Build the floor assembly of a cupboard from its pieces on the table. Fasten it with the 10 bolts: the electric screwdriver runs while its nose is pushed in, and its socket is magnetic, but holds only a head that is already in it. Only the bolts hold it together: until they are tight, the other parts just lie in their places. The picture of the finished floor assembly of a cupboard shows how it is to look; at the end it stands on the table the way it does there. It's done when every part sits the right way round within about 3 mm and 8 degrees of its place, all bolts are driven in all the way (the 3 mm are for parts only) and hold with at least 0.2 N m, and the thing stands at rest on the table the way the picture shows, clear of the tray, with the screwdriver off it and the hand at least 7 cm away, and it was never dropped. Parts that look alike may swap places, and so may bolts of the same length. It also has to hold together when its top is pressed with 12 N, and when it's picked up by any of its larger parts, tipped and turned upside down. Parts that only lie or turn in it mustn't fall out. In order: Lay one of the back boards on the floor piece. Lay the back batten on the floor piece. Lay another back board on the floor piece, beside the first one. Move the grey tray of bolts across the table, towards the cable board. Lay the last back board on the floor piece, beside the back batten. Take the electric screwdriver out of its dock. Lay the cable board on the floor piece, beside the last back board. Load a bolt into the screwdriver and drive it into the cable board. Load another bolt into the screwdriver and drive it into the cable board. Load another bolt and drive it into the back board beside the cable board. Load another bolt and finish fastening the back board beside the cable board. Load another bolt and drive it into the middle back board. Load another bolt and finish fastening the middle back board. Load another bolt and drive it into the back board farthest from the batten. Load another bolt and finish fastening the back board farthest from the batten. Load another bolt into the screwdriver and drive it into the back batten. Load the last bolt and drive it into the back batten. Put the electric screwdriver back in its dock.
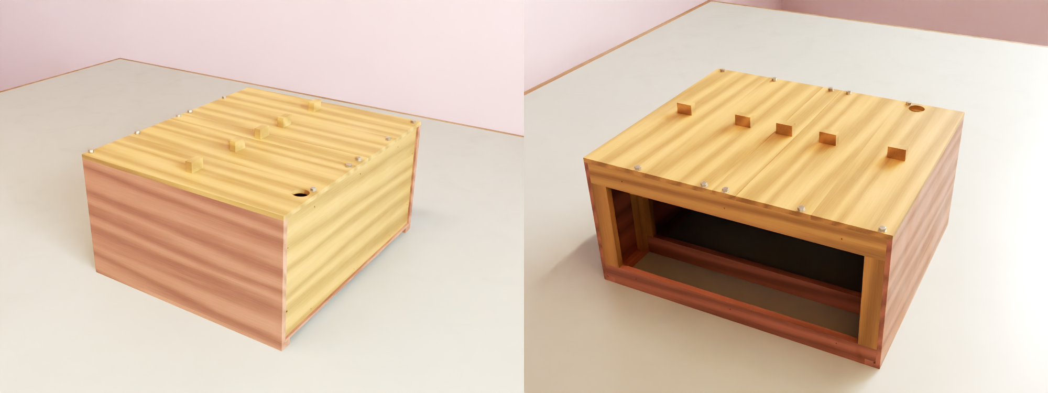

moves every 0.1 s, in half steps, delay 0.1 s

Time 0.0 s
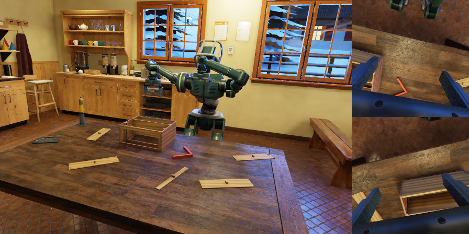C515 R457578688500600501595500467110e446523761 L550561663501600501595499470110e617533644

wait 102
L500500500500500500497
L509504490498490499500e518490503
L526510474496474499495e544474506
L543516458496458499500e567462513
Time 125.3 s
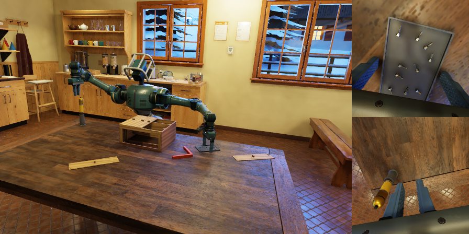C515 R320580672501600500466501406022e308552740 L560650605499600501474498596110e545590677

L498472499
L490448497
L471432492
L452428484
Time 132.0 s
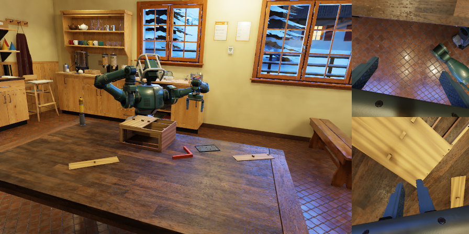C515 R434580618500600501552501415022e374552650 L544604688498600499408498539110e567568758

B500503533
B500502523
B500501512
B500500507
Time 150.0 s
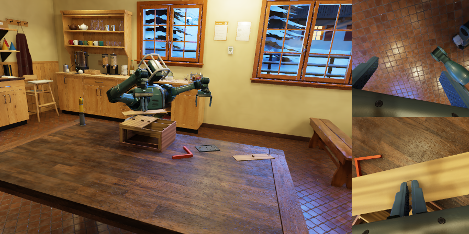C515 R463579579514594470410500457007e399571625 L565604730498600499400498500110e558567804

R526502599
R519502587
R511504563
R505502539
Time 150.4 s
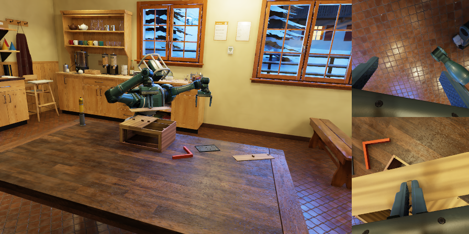C515 R468580598515594471410501457007e397571626 L565604730498600499400498500110e558567804

R501502517
hold
hold
hold
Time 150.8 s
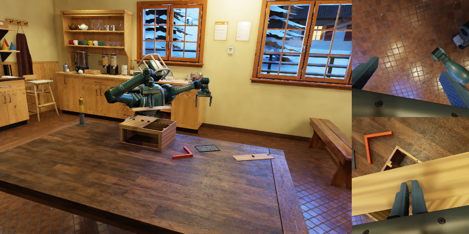C515 R469580601515595472410501457007e397571626 L565604730498600499400498500110e558567804

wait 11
B500501498
B501503493
B502506485
B504510477
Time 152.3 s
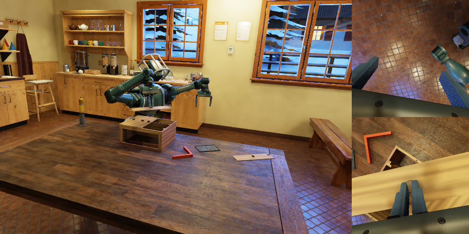C515 R467580602514595471409501458007e395571628 L565604729498600499400498502110e560567802

B505513469
B506517462
B507520455
B508522448
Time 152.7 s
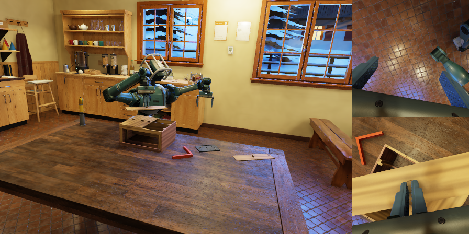C515 R458580604511595470405501467007e388571638 L567604721498600499401498512110e571567794

B510524441
R500500500 B511527436
B512529431
B512531427
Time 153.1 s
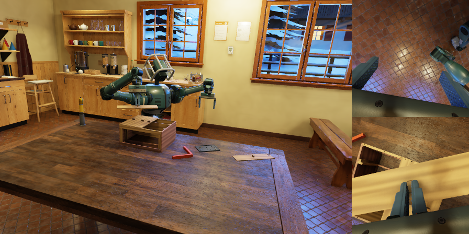C515 R441580610506595469401501485007e378571657 L570604706498600500404498529110e587567775

B513532423
B514533420
B514534418
B514535416
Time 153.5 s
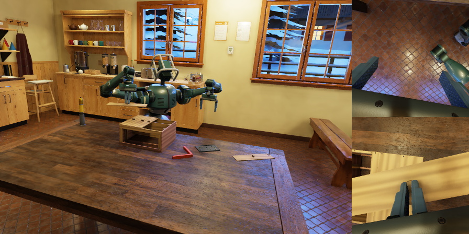C515 R421580622499595468400501508007e370571683 L568604686498600500414498550110e602567749

B515536415
B515536415
B515535416
B514534418
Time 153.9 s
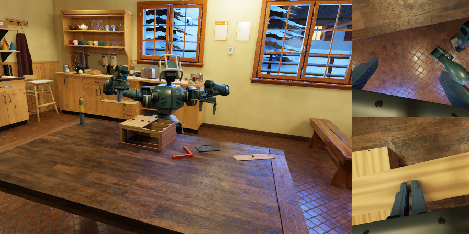C515 R404580640491595469405501533007e370571712 L562604665498600501429498570110e610567718

B514533420
B513532423
B513531427
B512529431
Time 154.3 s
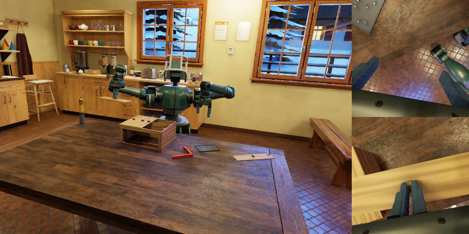C515 R392580661484595472416501554007e375571738 L552604648498600501447498585110e611567688

B510526436
B509524442
B508522449
B507519455
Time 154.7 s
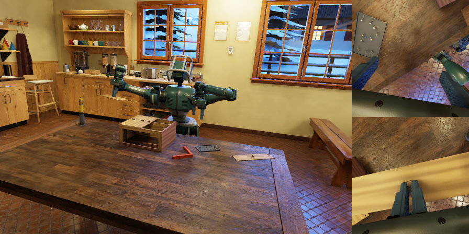C515 R386580679479595476427501568007e384571756 L541604636499600501464498593110e607567666

B506516462
B505513470
B504510478
B502506485
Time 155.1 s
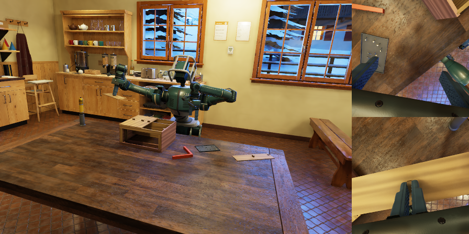C515 R384580689476595478435501576007e389571765 L534604630499600501474498597110e603567655

B501503493
hold
hold
hold
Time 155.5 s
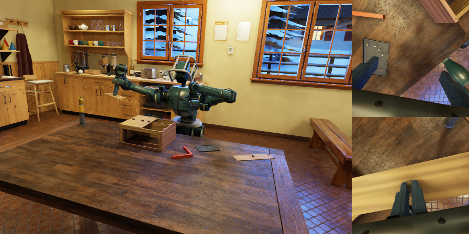C515 R384580691476595479436501577007e390571766 L532604629499600501476498597110e603567653

hold
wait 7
R500498500 L500498500
R500490500 L500490500
R500478500e500478500 L500478500e500478500
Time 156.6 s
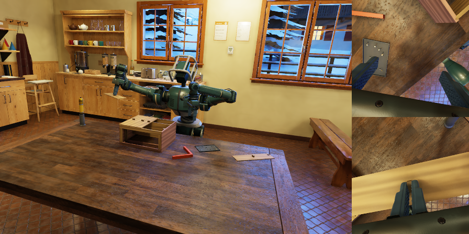C515 R384580691476595479436501577007e390571766 L532604629499600501476498597110e602567653

R500464500e499462502 L500466500e500462500
R500454500e499452502 L500456500e502450499
R500448500e499446502 L500448500e501446498
R500438500e499438502 L500438500e501438498
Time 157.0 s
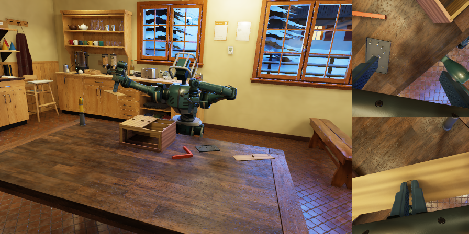C515 R384571691476595479436501577007e390561766 L532595629499600501476498597110e602557654

R502432501e498432501 L500434500e501432498
R500430500e496430501 L500430500e501428496
R500430500e494428500 L500430500e504426493
R500432500e491430502 L500432500e505428491
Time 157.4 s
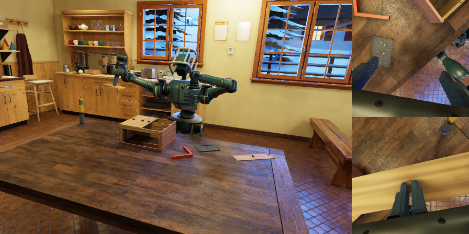C515 R384557691476595479436501577007e392546766 L532581629499600501476498597110e602543655

R500438500e487434502 L500438500e506432487
R500446500e485440502 L500446500e509438484
R500456500e482450503 L500456500e509448482
R500468500e482460503 L500468500e509458482
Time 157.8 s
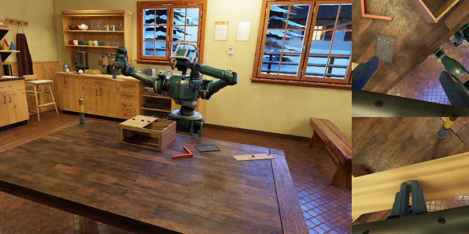C515 R384544691476595479436501577007e392535766 L532568629499600501476498597110e601531656

R500480500e482474503 L500480500e509472482
Re485486502 Le509486484
hold
hold
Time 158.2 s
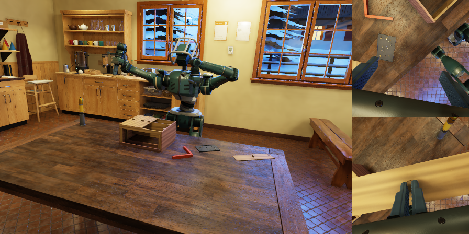C515 R384540691476595479436501577007e391531766 L532564629499600501476498597110e602528654

hold
hold
hold
hold
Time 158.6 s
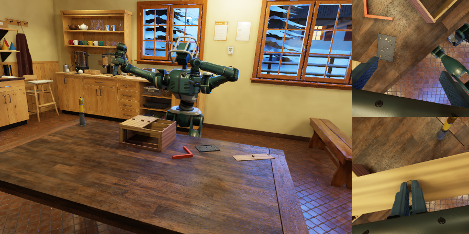C515 R384541691476595479436501577007e391532766 L532565629499600501476498597110e602528654

hold
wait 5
R509504492500502500500
R523514479500508500500
R539524465500514500500
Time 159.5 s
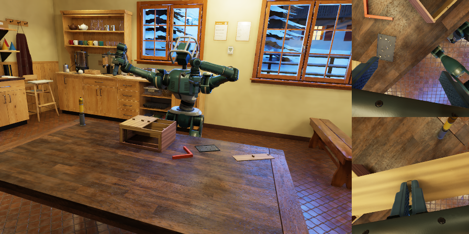C515 R386542689475595479438501579007e391531765 L532564629499600501476498597110e602528654

R552532457500518500500
R561540447500520500500
R567544440500522500500
R572546437500524500500e516468438
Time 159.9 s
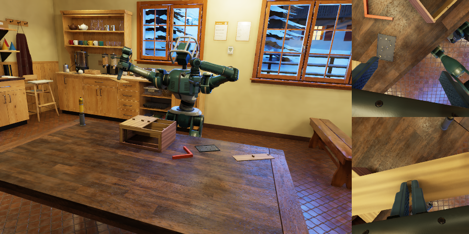C515 R398550678472595484451500587007e392527755 L532564629499600501476498597110e602528654

R574546438498524499500
R573544440498524499500
R573544442500526500500
R573546442500526500500
